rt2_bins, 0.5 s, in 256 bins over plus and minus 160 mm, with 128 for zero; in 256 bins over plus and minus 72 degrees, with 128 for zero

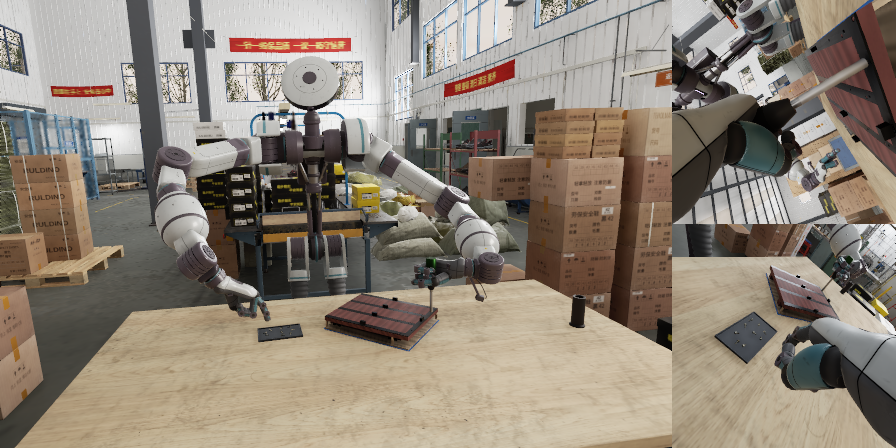R 667 -288 99, 0 0 -100, -26 96 0, 0, tips 44 95 117, 40 137 150, 8 50 80. L 615 268 189, 39 -92 -3, 92 39 -6, 0, tips 47 -76 128, 30 -49 82, 8 -49 81. Base. Camera 1887 -155 630, -97 13 -19, 14 99 -3

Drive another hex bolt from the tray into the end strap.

0 128 127 129 128 128 128 255 128 128 128 128 128 128 128 128 128 117 82 159 140 121 125 255 128 128 128 128 128 128 128 128 128 128 128 128
